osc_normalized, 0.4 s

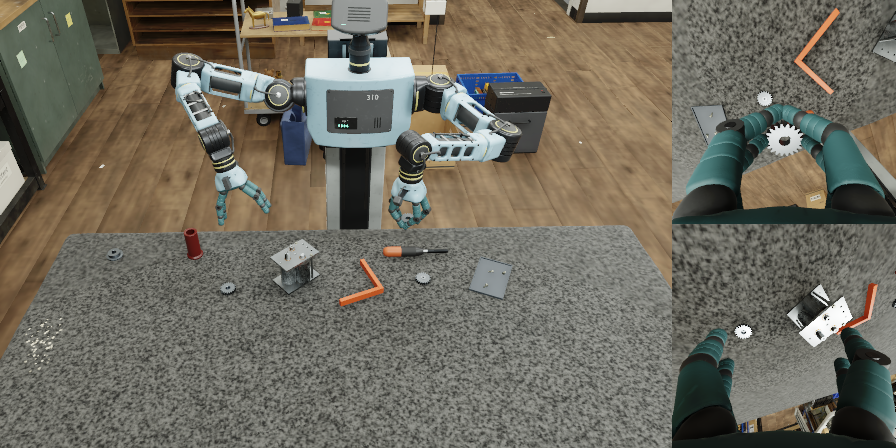R 392 -330 204, 23 28 -93, -3 96 28, 112, tips 19 -66 131, 19 66 131, -19 66 131, -19 -66 131. L 467 107 227, 3 -1 -100, -49 -87 -1, 0, tips 18 4 129, 19 -6 130, -19 -25 131, -19 27 131. Base. Camera 1597 -93 1146, -77 1 -63, 2 100 0

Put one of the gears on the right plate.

[0.000, -0.002, 0.000, 0.000, 0.000, 0.000, -1.00, 0.000, 0.000, 0.000, 0.000, 0.000, 0.000, 0.000, 0.000, 0.000, 0.000, 0.000, 0.000, 0.055, -0.535, -0.141, -0.010, -0.013, 0.374, 1.00, 0.000, 0.000, 0.000, 0.000, 0.000, 0.000, 0.000, 0.000, 0.000, 0.000, 0.000, 0.000, 0.000, 0.000, 0.000]
